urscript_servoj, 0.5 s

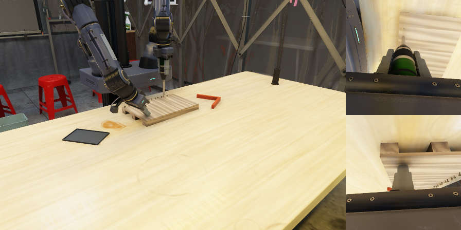R joints 17 50 1 99 23 42 49, 447 -156 43, -7 61 -79, -99 -12 0, 0. L joints -62 29 -30 128 -4 38 129, 291 49 166, 0 0 -100, 100 3 0, 38. Torso joints 517. Base. Camera 1322 -703 477, -72 57 -40, 62 78 0
servoj([0.2927, 0.8729, 0.0161, 1.7330, 0.4019, 0.7366, 0.8566]) # right
rq_move(255) # right
servoj([-1.0781, 0.5044, -0.5189, 2.2318, -0.0737, 0.6602, 2.2494]) # left
rq_move(168) # left
set_torso([0.517])
set_base([0.000, 0.000, 0.0000])

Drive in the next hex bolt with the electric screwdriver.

servoj([0.2915, 0.8774, 0.0132, 1.7333, 0.3998, 0.7303, 0.8572]) # right
servoj([-1.0798, 0.5021, -0.5200, 2.2305, -0.0746, 0.6640, 2.2506]) # left
rq_move(191) # left
